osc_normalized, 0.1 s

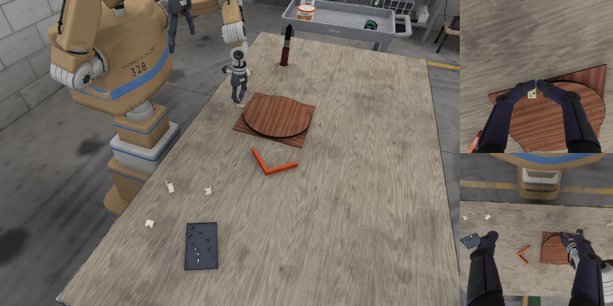R 283 -20 388, 0 0 -100, -1 100 0, 126, tips 0 -74 146, 0 74 147. L 426 163 61, 1 5 -100, 23 97 5, 0, tips 0 7 145, 0 -6 146. Base. Camera 780 -856 824, -25 65 -71, 93 37 1

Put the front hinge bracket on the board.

[0.000, 0.000, 0.000, 0.000, 0.000, 0.000, -1.00, 0.000, 0.000, 0.000, 0.000, 0.000, 0.000, 0.043, -0.048, 0.010, -0.045, 0.006, 0.264, 0.99, 0.000, 0.000, 0.000, 0.000, 0.000, 0.000, 0.000, 0.000, 0.000]
